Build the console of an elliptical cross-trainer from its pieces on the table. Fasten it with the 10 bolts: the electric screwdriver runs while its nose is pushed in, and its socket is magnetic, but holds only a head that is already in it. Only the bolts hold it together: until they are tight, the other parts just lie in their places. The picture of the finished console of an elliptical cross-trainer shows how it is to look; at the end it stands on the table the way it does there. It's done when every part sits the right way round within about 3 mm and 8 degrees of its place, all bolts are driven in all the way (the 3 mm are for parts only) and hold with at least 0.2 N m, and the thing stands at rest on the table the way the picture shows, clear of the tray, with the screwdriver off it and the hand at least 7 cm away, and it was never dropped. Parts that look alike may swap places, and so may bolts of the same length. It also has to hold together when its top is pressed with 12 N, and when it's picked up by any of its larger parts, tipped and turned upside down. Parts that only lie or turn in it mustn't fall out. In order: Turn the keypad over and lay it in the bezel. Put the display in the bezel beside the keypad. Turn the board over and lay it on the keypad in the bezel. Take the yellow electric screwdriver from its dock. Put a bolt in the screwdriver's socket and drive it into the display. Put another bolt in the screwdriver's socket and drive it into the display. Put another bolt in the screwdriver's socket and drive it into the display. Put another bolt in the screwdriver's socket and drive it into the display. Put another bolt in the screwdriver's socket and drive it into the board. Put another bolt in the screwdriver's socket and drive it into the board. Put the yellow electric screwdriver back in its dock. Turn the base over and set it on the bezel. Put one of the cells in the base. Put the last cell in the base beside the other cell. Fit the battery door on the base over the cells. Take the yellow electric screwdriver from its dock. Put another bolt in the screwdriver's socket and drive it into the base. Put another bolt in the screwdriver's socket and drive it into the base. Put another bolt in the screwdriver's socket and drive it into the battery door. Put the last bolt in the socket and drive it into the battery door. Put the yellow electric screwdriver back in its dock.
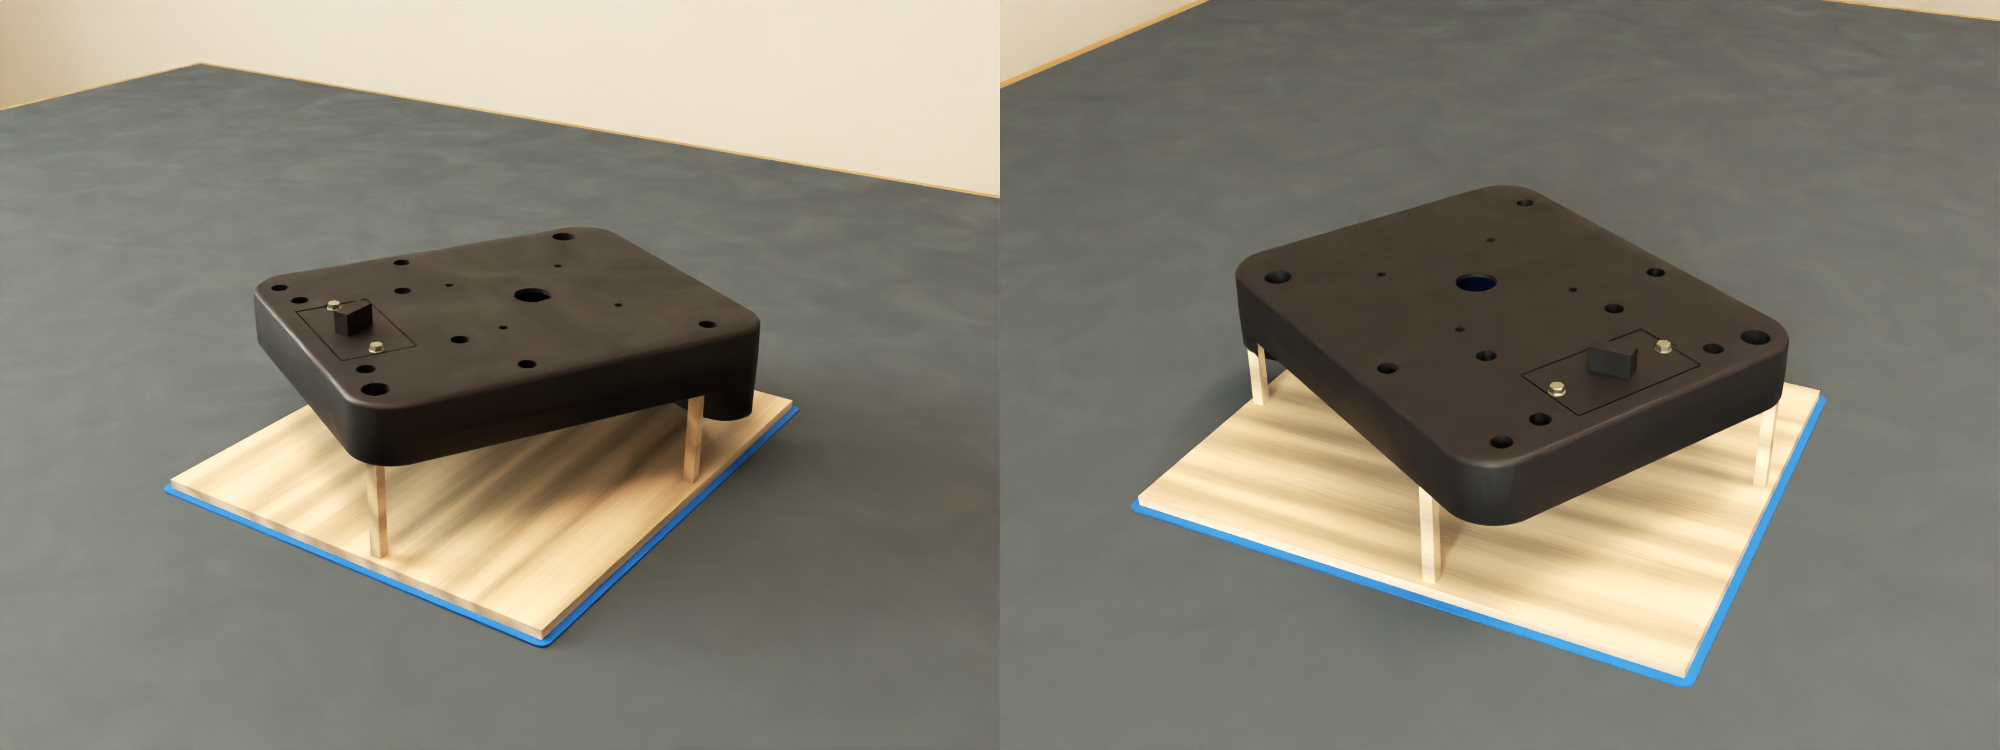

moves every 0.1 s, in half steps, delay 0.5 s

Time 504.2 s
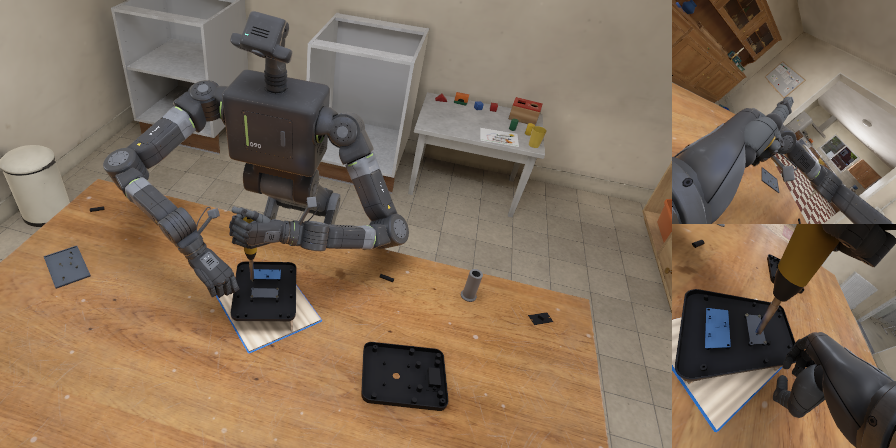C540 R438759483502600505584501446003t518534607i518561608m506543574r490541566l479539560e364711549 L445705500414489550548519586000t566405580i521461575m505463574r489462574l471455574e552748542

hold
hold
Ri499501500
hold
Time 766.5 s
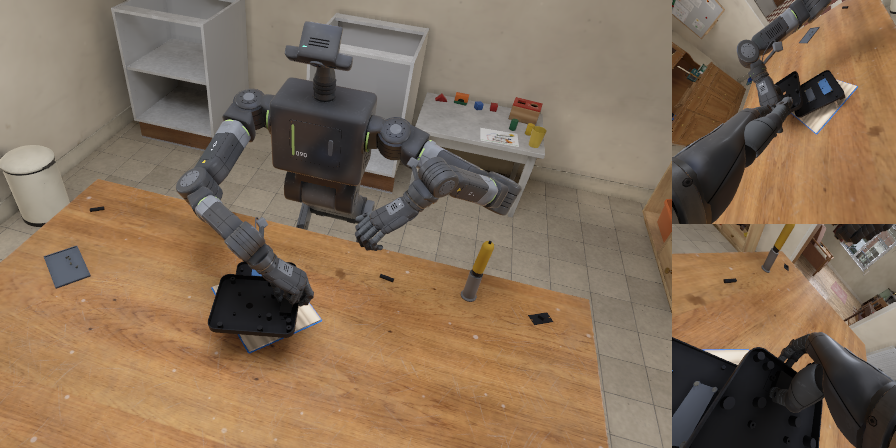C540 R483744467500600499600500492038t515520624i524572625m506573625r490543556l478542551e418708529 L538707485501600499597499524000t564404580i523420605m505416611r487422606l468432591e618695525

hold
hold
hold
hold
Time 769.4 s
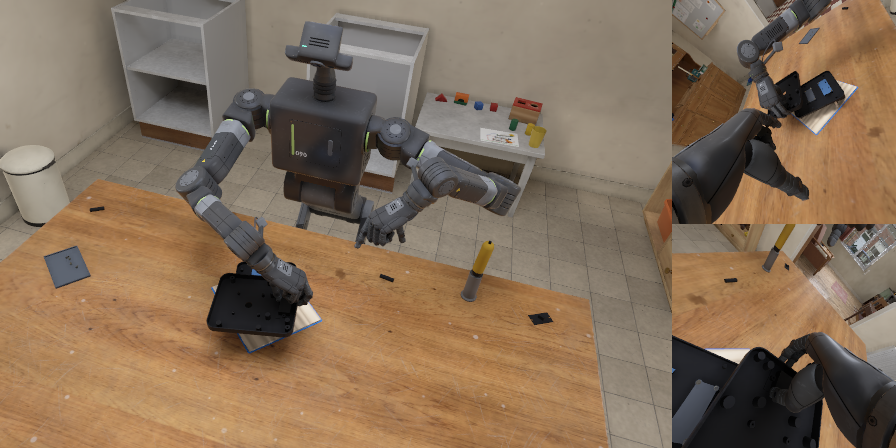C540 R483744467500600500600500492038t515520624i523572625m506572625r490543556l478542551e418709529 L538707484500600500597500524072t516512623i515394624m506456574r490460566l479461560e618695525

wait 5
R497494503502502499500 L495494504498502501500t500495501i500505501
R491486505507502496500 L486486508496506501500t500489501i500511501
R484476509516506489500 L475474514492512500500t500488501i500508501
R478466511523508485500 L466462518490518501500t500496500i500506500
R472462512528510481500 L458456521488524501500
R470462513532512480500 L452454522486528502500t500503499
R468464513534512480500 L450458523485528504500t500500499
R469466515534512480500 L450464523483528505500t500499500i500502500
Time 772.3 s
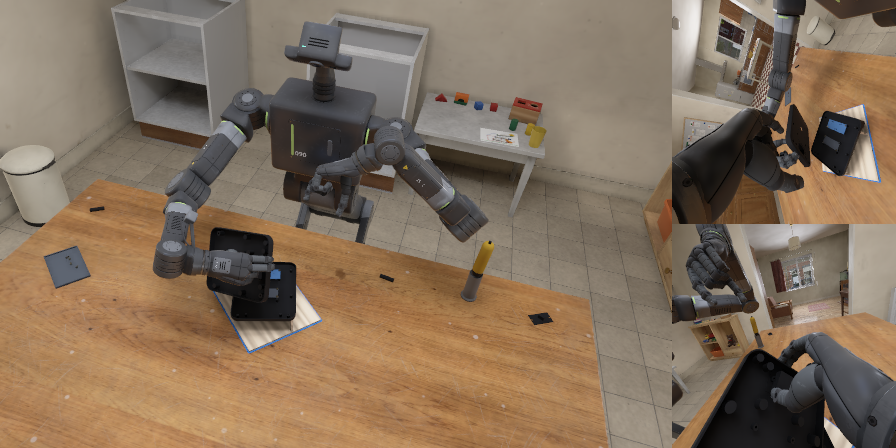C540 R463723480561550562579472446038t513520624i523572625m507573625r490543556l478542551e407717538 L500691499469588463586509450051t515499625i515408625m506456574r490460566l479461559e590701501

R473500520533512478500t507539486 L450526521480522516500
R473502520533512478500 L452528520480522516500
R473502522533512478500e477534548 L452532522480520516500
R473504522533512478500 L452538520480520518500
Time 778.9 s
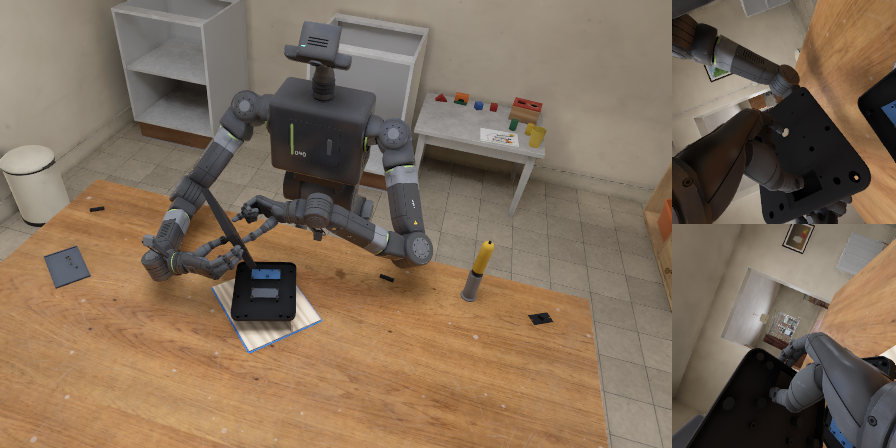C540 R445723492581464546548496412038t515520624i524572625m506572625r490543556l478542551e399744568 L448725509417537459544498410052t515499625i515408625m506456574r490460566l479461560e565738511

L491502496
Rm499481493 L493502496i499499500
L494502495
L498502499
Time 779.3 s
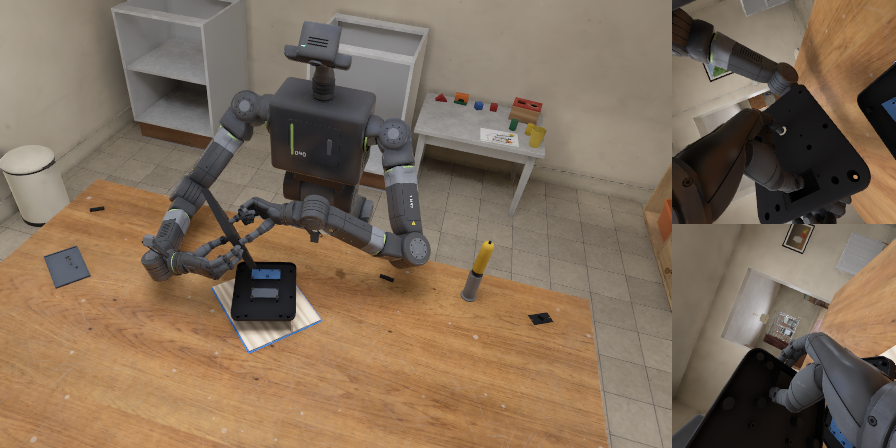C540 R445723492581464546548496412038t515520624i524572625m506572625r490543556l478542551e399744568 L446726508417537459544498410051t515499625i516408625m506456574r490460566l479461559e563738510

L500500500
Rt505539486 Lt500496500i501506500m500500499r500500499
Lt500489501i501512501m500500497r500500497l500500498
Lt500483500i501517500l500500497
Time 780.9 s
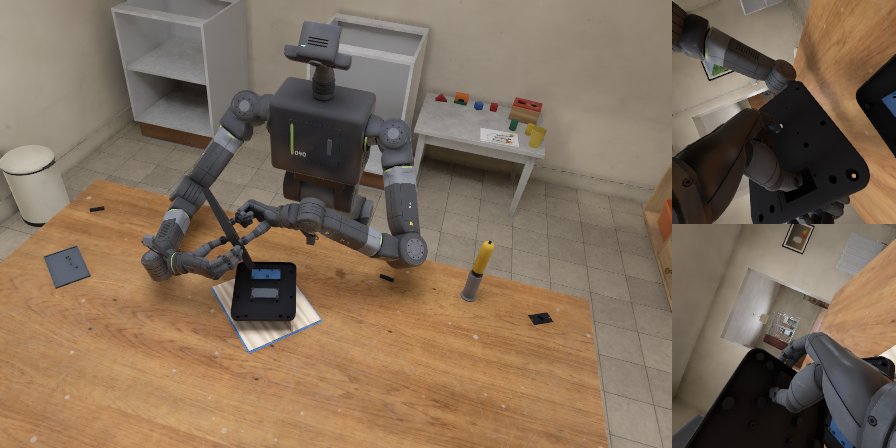C540 R445723492581464546548496412038t515520624i523572625m505572625r490543556l478542551e399744568 L444727507417537458544498410046t515495625i515412625m506456565r490460558l479460553e562738510

Rt501513498i500494499m500494499 Lr499498499
Rt500499500i500501500m500501500 Lt501492500
Lr500499500
Rt500499500i500502500m500502500
Rt500498500i500502500m500502500
Rt500495500i500505500m500504500r500500501l500500501
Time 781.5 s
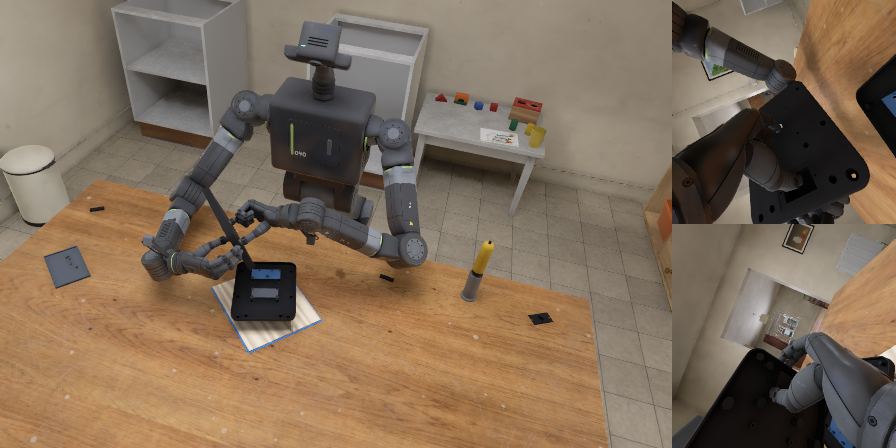C540 R445723492581464546548496412038t515519624i524572625m506572625r490543556l478542551e399744568 L444727507417537458544498410046t515495625i515412625m507455562r490458556l478458551e562738510

Rt500491500i500510500m500510500r500500503l501498503
Rt500494500i500508500m500508500r500499503l501497504 Lt500491500
Ri500503500m500504500r500498506l500499504
Rr500499504l500499503
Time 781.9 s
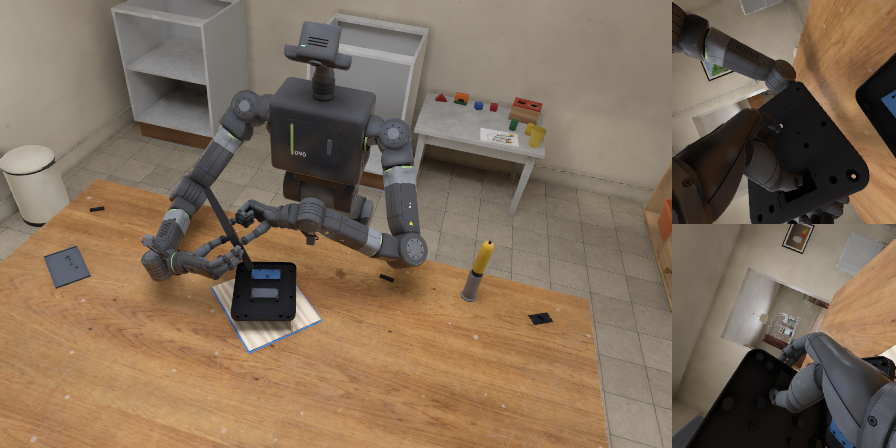C540 R445723492581464546548496412043t515517624i524575626m506575625r490543556l478542551e399744568 L444727507417537458544498410046t515495625i515413625m507455562r490457556l478458551e562738510

Rr500500504 Lt499491500
Rt500501500r500500502l500500502
Rm501500500r500500502
Rr500500502l501500502
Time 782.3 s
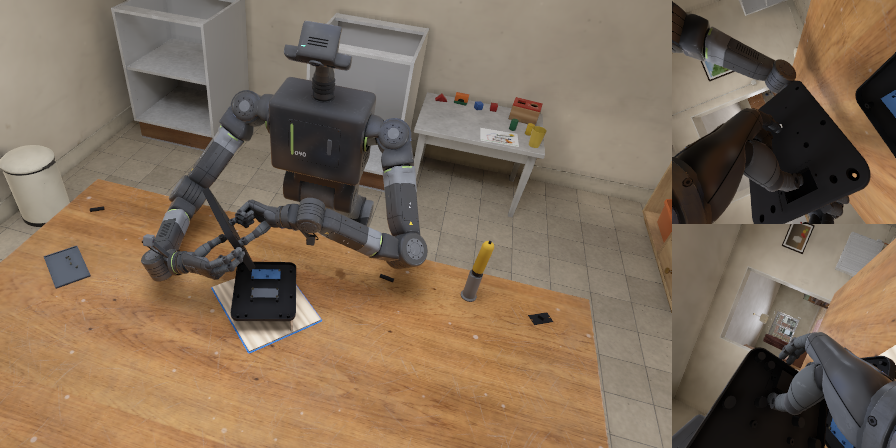C540 R445723492581464546548496412059t515510624i524584626m506584625r490542559l479539554e399744568 L444727507417537459544498410046t516495625i515413625m507455562r490457556l478458551e562738510

hold
Rr500499501
Rl500500501
hold
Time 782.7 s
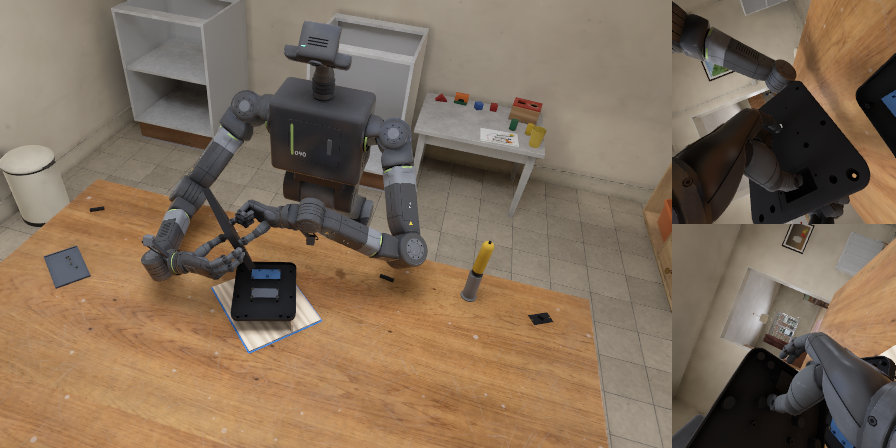C540 R445723492581464546548496412059t515510624i524583626m506584625r490541564l478539558e399744568 L444727507417537459544498410046t515495625i515413625m507455562r490457556l478458551e562738510

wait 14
R500500500 L503496503
R495500497
R490502495 L506496505
R485504492 L507494504
R480508487 L512494507
R473510485e514496475 L515492508
R465514481 L517492510
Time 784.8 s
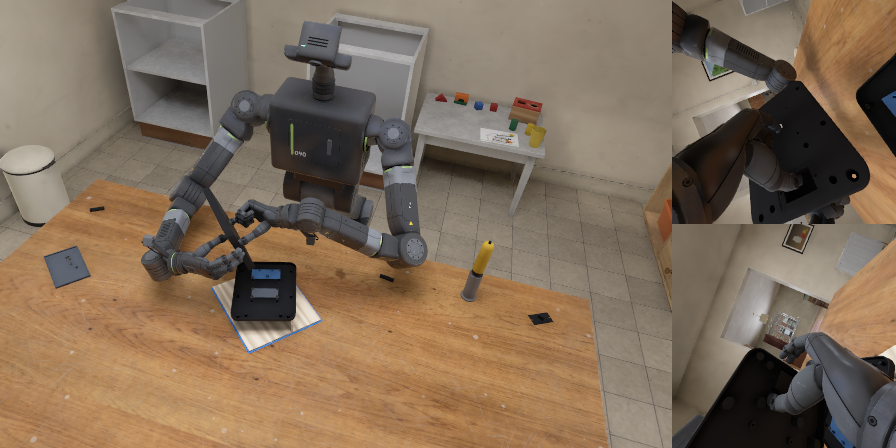C540 R444724491581464546548496412059t515510624i524583626m507584625r490540566l479539560e399744568 L444727507417537459544498410046t515495625i515413625m507455562r490457556l478458551e562738510

R463516480498500501500 L520490511
R456516479495500506500 L518496513503502495500
R459510487493498510500 L518500520503504489500
R465496502487498518500 L519506524505506482500
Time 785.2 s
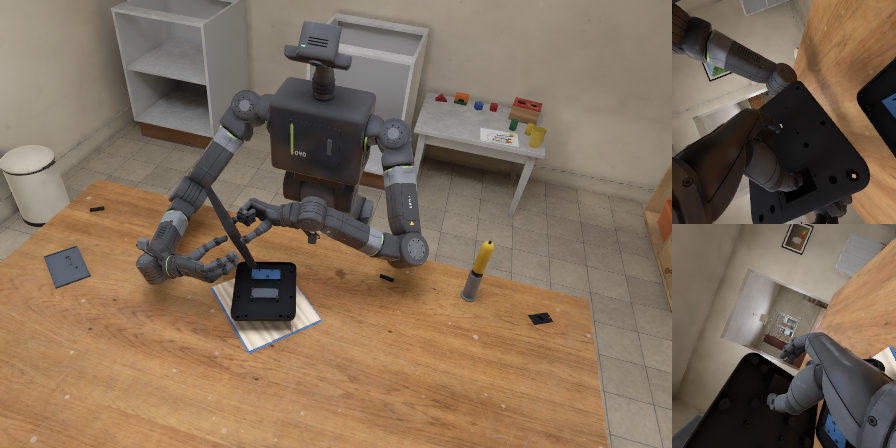C540 R440725489581464546548496412058t515510624i524583626m507584625r490540566l479539560e400743565 L446726508417537459544498410046t515495625i515413625m507455562r490457556l478458551e563738510

R474486518481498526500 L524508526506506479500
R479476527476498532500 L526512526508508477500
R482476530475496534500 L527512521507508475500
R484474530475496536500 L525510514509508472500
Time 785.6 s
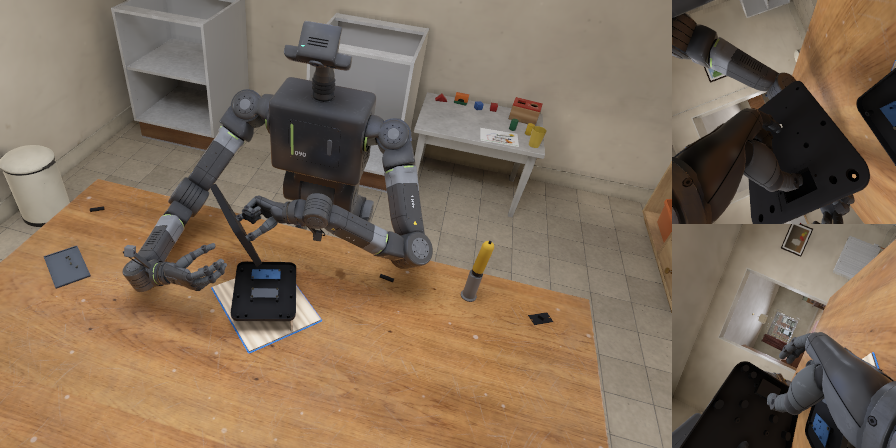C540 R432729485582467547548496412058t515510624i524583626m507584625r490540566l479539560e401738558 L449726510418540460543498410046t515495625i515413625m507455562r490457556l478458551e565737510

R486474529475496534500 L521510508509508472500
R486474531475498534500e455472525 L520510503509510472500
R486474531477498534500 L519512501507510473500
R487474533477498534500 L518510497507508473500
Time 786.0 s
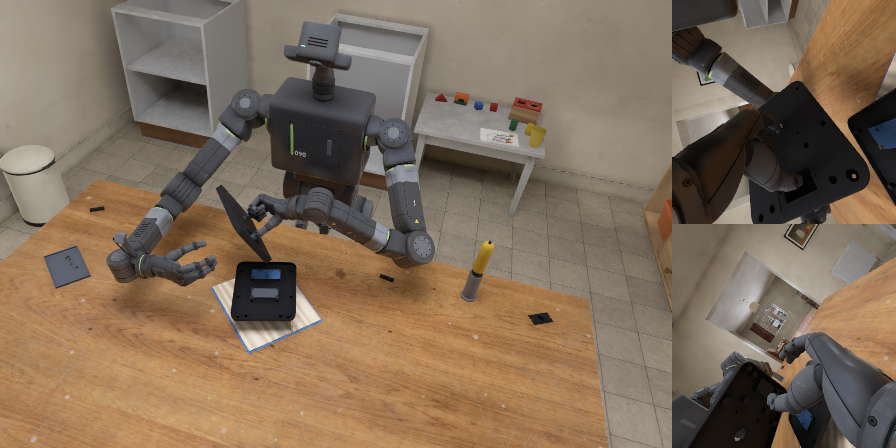C540 R427727489585490551551493414058t515510624i524583626m507584625r490540566l479539560e394733559 L454729515423554466538496407046t515495625i515413625m507455562r490457556l478458551e566734507

R486472531477496534500 L517512493507508473500
R486474531475496534500 L517512487509508472500
R486474529475496534500 L516512483509508472500
R488474531476498532500 L513510482509508474500
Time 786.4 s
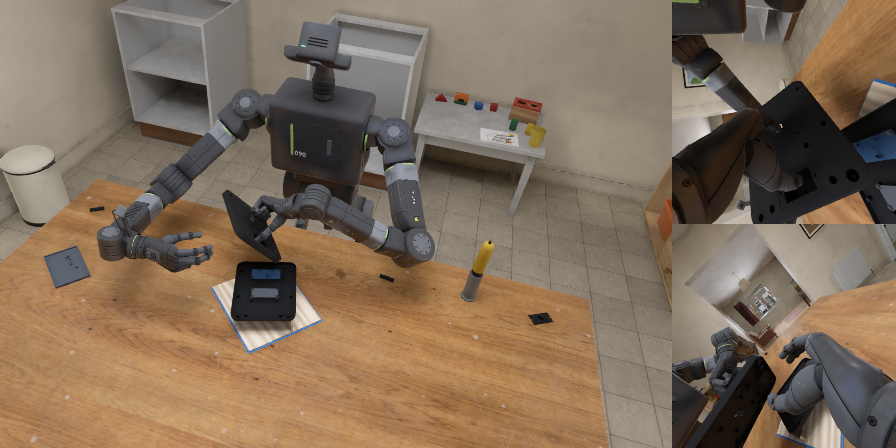C540 R424723495583519552554491416058t515510624i524583626m507584625r490540566l479539560e386728564 L458732516432569474531494405046t515495625i515413625m507455562r490457556l478458551e563728503

R488474531477498534500 L512512478507508473500
R489476532477496534500 L512512476507508473500
R489476532477496534500 L511510472507508473500
R489476532476496532500 L509510468509508474500
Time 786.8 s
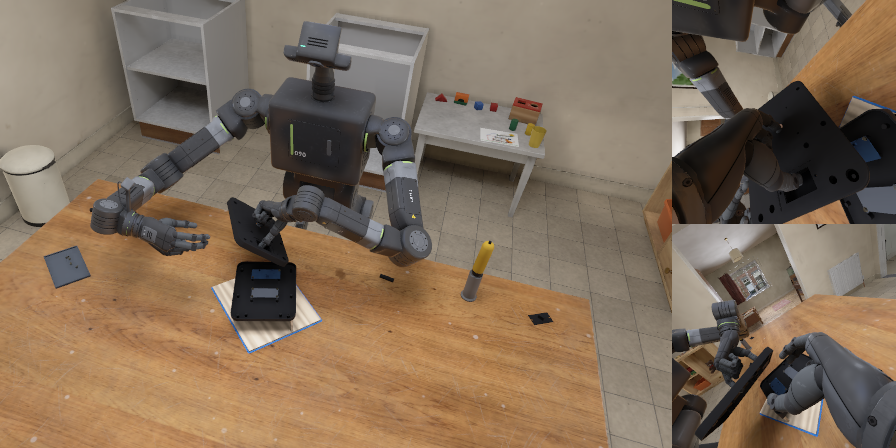C540 R421720500575545548558491419058t515510624i524583626m507584625r490540566l479539560e380723569 L461735514445581481525494403046t515495625i515413625m507455562r490457556l478458551e560724500

R491476532477498534500 L508512464509508472500
R491476534475498534500 L507514460507508473500
R491478534477498534500 L504514457507508473500t501491500
R489478534477496534500 L504514451507508473500e452464491
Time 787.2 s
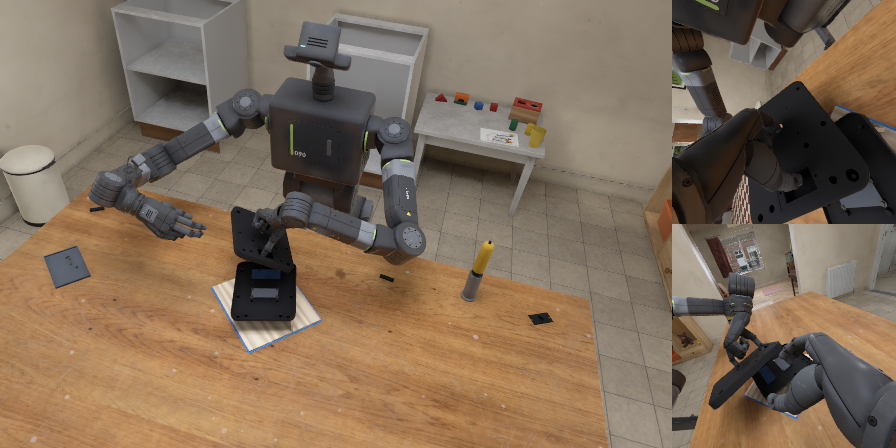C540 R418717506561568541562492422058t515510624i524583626m507584625r490540566l479539560e375718574 L464738509459591488519495402046t515495625i515413625m507455562r490457556l478458551e554719497

R489480534477496534500 L501514448507508475500e449454490
R489478534476496532500 L502512441505508476500e445446491
R491480534476496532500 L500514444506508477500e442448494
R492480529478496531500e484472538 L501520452505506482500t500491500e446456499
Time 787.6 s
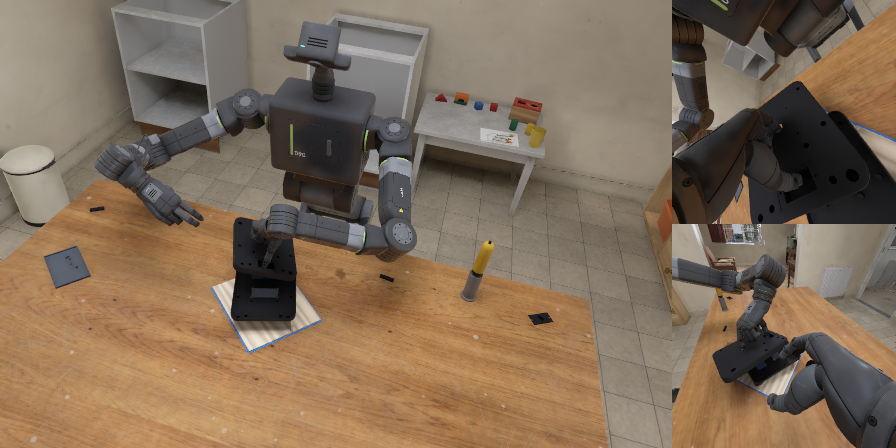C540 R414713512543585529564493424058t515510624i524583626m507584625r490540566l479539560e370713581 L465742501476597495512498401046t515495625i515413625m507455562r490457556l478458551e547715495

R493482527479498529500 L500528463504504486500e453466503
R495484524483498526500 L502530477502502491500
R495488520485498521500 L503530489
R498490515490498515500 L503526497
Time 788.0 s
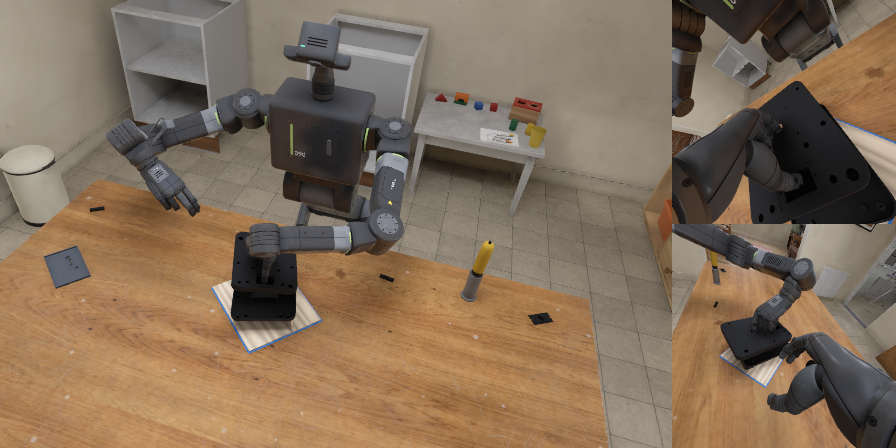C540 R411710517522596515567496426058t515510624i524583626m507584625r490540566l479539560e367708588 L466745491493600501507501400046t515495625i515413625m507455562r490457556l478458551e536706494

R499492511493500510500 L502518499
R500494506 Li501508500
R501496504 L502500501
L502498501
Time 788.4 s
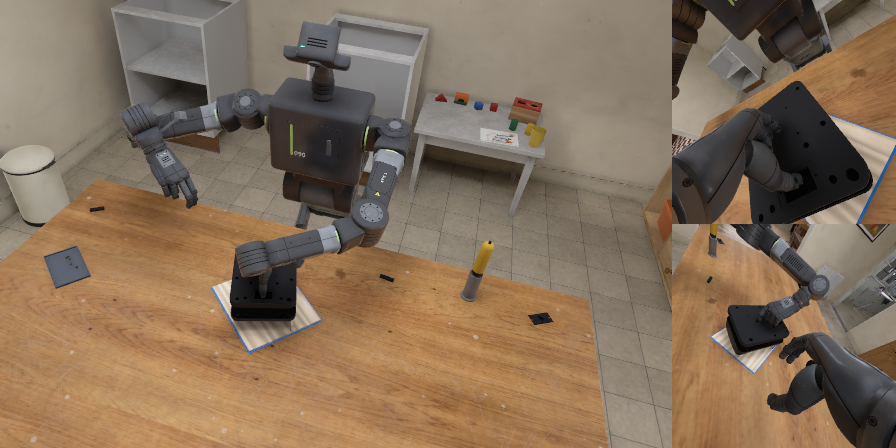C540 R409708522504600503569499428058t515510624i524583626m507584625r490540566l479539560e365703594 L466751485500600503505503400046t515495625i515413625m507455562r490457556l478458551e530702495

hold
hold
hold
hold
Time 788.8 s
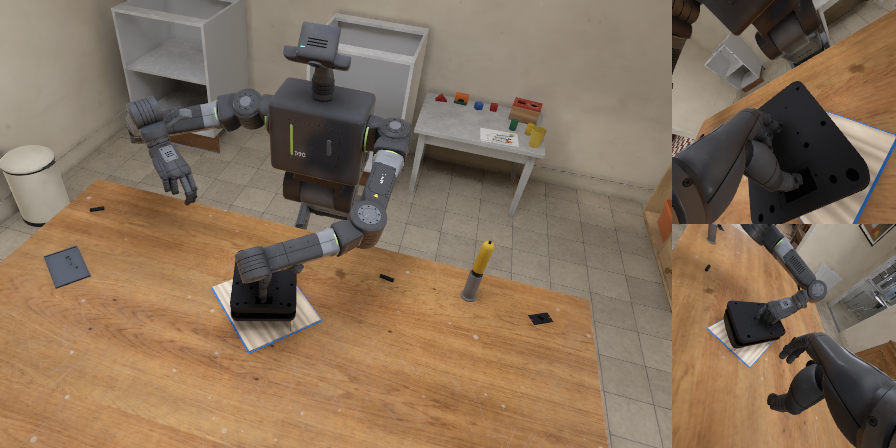C540 R408707523500600500569500428058t515510624i524583626m507584625r490540566l479539560e364702596 L466753485500600503505503400046t515495625i515413625m507455562r490457556l478458551e529703495

hold
hold
hold
hold
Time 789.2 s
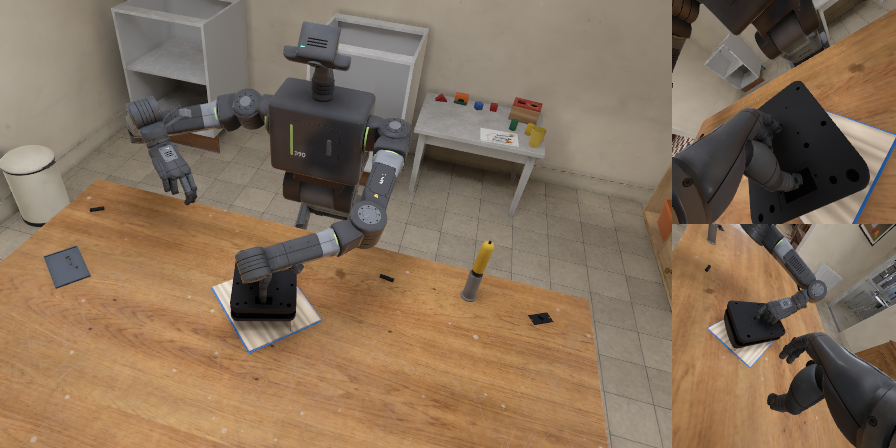C540 R408707523500600500569500428058t515510624i524583626m507584625r490540566l479539560e364702596 L466754485500600502505502400046t515495625i515413625m507455562r490457556l478458551e529703495

hold
hold
hold
hold
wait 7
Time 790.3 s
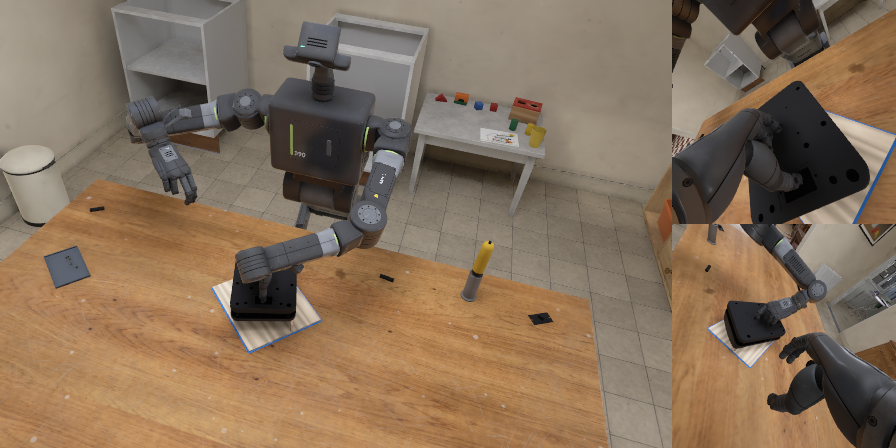C540 R408707523500600500569500428058t515510624i524583626m507584625r490540566l479539560e364702596 L466754485500600502505502400046t515495625i515413625m507455562r490457556l478458551e529703495

hold
hold
hold
Li500507500
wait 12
L501504502498500499500e494494502
L499514502496500495500
L499520504496500493500
L501522504
L502514501
hold
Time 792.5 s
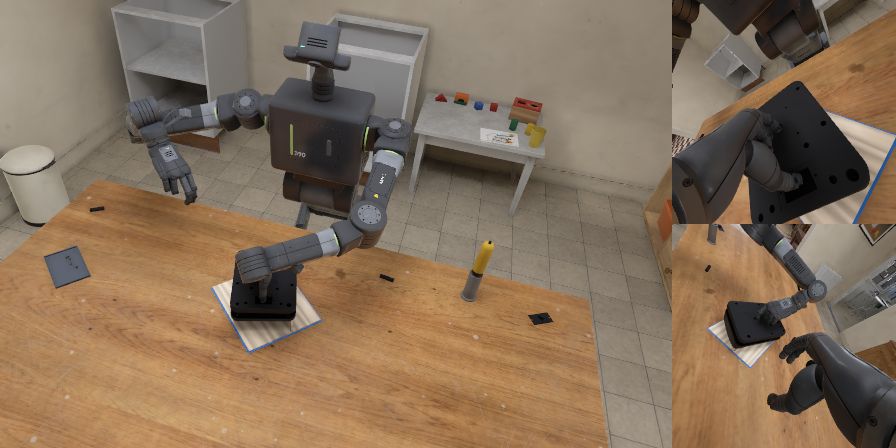C540 R408707523500600500569500428058t515510624i524583626m507584625r490540566l479539560e364702596 L466754485500600502505502400046t515495625i515413625m507455562r490457556l478458551e529703495

hold
hold
hold
hold
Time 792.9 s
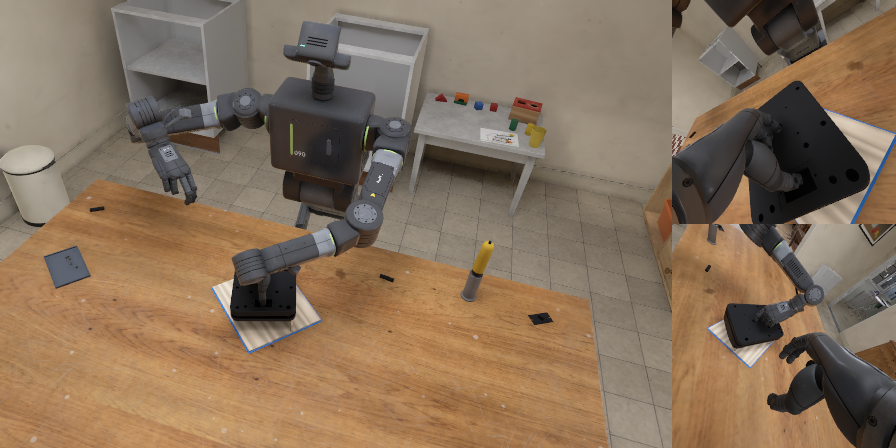C540 R408707523500600500569500428058t515510624i524583626m507584625r490540566l479539560e364702596 L466758485503600500505500400046t515495625i515413625m507455562r490457556l478458551e527704496

hold
hold
hold
hold
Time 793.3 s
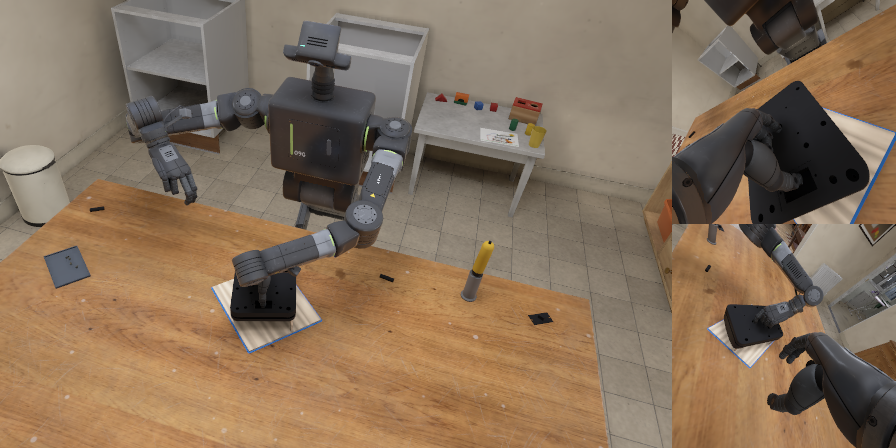C540 R408707523500600500569500428058t515510624i524583626m507584625r490540566l479539560e364702596 L466758485503600500505500400046t515495625i515413625m507455562r490457556l478458551e527704496

hold
hold
hold
hold
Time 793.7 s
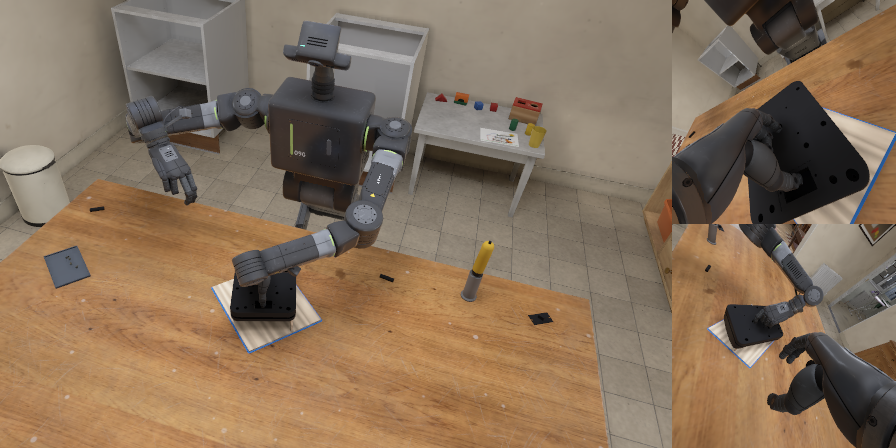C540 R408707523500600500569500428058t515510624i524583626m507584625r490540566l479539560e364702596 L466758485503600500505500400046t515495625i515413625m507455562r490457556l478458551e527704496

hold
hold
hold
hold
